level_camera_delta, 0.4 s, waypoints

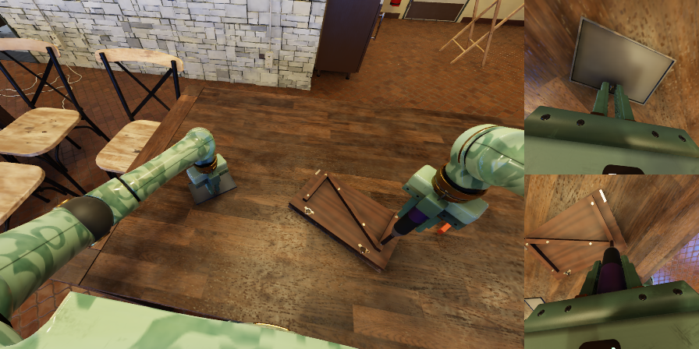R 331 439 212, -1 100 0, 58 0 -81, 33. L -162 609 406, 0 100 0, 80 0 61, 12. Base. Camera 1395, 0 79 61, 100 0 0

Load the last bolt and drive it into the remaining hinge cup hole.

R500505500500500500490 L500508501500500500500 B500500500
